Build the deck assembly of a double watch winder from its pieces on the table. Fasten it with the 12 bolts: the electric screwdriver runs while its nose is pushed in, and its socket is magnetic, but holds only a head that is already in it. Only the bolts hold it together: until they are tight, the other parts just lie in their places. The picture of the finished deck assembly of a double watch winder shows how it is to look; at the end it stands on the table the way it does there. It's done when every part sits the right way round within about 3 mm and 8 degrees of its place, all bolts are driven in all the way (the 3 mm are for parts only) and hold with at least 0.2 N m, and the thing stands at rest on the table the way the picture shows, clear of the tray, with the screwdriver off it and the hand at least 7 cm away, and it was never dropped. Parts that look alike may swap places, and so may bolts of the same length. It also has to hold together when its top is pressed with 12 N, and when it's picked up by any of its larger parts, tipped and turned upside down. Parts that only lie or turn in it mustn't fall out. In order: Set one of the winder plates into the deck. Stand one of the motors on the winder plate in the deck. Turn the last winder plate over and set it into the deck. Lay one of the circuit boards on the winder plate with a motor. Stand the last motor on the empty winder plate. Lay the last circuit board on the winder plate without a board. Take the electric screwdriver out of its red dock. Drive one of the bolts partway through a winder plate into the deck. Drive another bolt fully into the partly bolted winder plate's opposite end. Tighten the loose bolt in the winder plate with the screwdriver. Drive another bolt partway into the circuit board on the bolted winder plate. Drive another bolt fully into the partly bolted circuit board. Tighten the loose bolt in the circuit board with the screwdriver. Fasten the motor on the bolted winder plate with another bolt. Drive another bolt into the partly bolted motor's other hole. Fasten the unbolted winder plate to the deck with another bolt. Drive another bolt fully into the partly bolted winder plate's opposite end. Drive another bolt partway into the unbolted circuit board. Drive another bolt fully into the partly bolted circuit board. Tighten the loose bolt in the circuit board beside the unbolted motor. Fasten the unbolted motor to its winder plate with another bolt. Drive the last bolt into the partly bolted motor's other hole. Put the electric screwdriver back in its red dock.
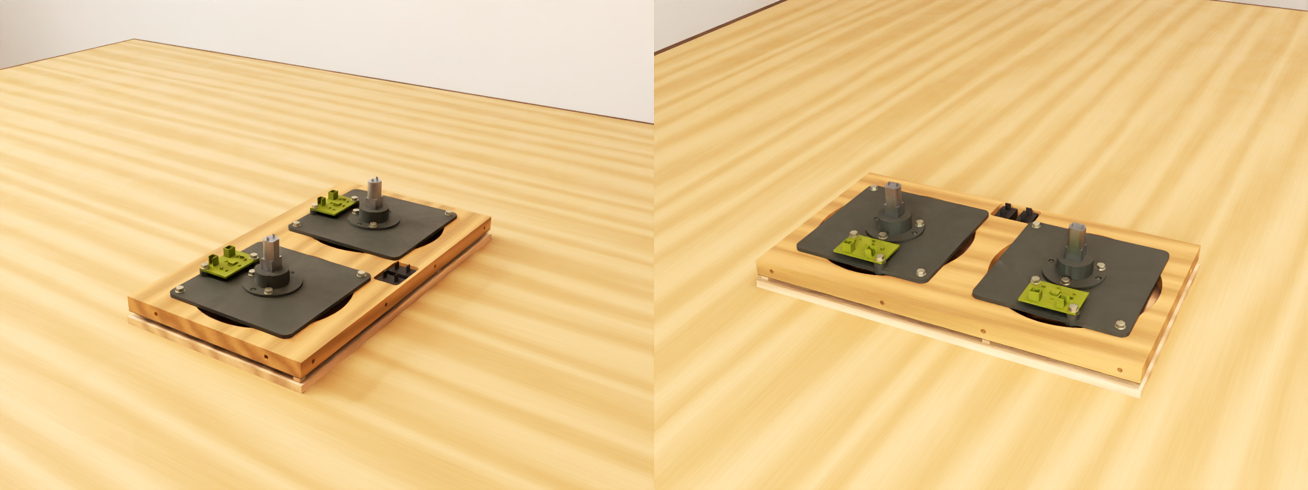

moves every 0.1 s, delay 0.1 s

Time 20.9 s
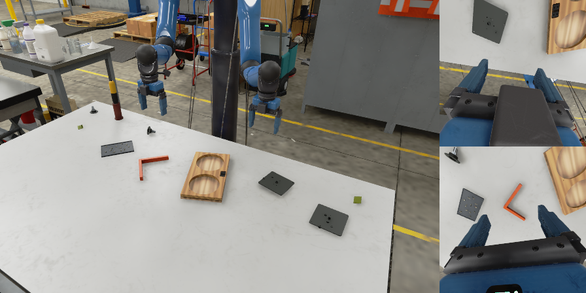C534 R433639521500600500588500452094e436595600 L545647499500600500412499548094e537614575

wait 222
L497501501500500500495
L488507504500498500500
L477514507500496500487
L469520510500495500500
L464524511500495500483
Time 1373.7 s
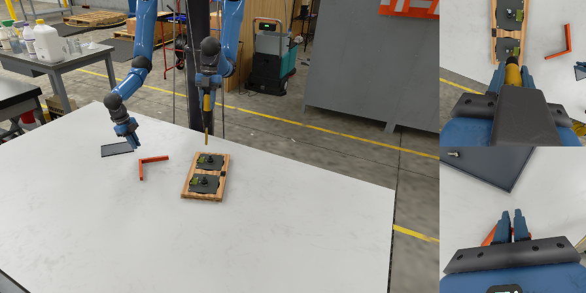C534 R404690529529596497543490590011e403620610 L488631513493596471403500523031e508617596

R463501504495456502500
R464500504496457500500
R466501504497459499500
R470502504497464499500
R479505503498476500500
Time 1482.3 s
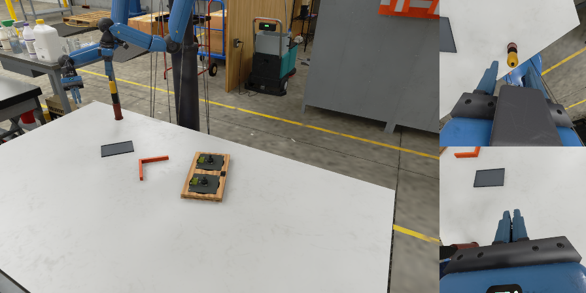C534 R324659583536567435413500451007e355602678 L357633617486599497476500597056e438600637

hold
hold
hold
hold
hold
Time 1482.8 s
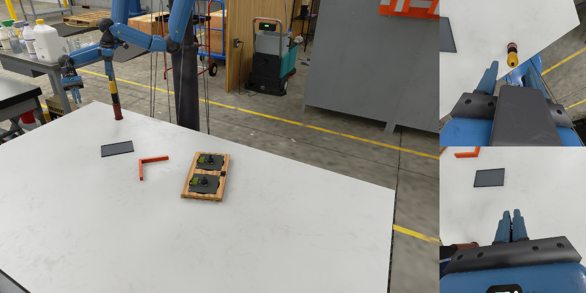C534 R324659583536567435413500451007e355602678 L357633617486599497476500597056e438600637

done
